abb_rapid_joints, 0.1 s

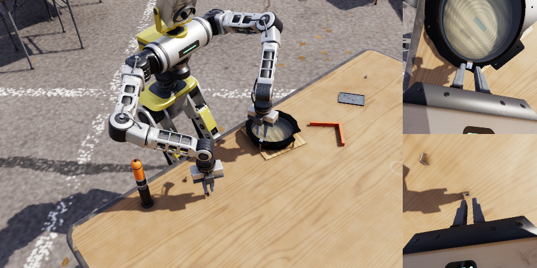R joints 82 56 -99 90 -95 74 -110, 468 -313 49, 0 0 -100, 57 82 0, 13. L joints 106 4 -127 79 -65 62 -20, 471 16 92, -1 2 -100, 99 13 -1, 22. Torso joints 371. Base. Camera 1128 -946 1188, -53 50 -68, 74 67 -8
T_ROB_R: MoveAbsJ [81.9,56.2,-98.9,90.5,-94.8,74.4,-110.0], vmax, fine, tool0;
T_ROB_R: g_MoveTo 13.2;
T_ROB_L: MoveAbsJ [106.1,4.1,-126.8,79.0,-64.7,61.6,-19.6], vmax, fine, tool0;
T_ROB_L: g_MoveTo 21.7;
Set_torso [371.5];
Set_base [0.0,0.0,0.0];

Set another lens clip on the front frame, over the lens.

T_ROB_R: MoveAbsJ [81.2,55.9,-99.1,90.0,-95.1,73.6,-110.1], vmax, fine, tool0;
